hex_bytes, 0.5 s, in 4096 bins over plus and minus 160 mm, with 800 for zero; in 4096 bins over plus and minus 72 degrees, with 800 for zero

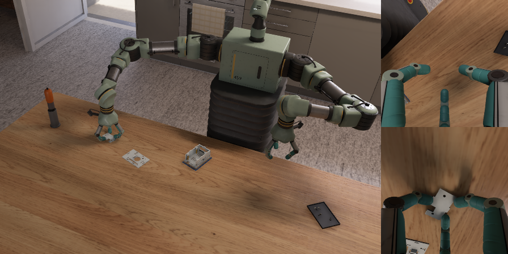R -330 1155 1390, 0 100 -1, 73 0 68, 41, tips 0 -32 134, 22 15 132, -22 15 132. L 397 1018 1153, 0 100 0, 87 0 -48, 62, tips 0 39 141, 34 -19 141, -34 -19 141. Base. Camera 1158, 3 61 79, 100 -4 0

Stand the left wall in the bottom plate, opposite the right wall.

8027F9665800800800D028008047F08008008008008008007FF7FC7FF8008008008FE800800800800800800800800800800800800
